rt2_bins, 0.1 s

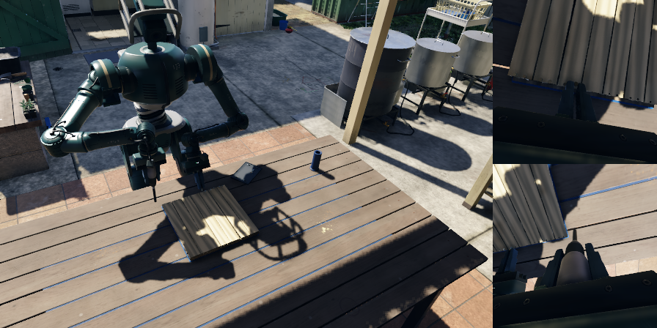R 390 -179 196, 1 0 -100, -6 -100 0, 34. L 371 37 54, 52 -4 -85, -7 -100 0, 6. Base. Camera 1442 -494 1104, -64 46 -61, 54 84 6

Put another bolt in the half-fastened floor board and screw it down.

0 128 128 128 128 128 128 199 127 129 126 128 128 128 254 128 128 128
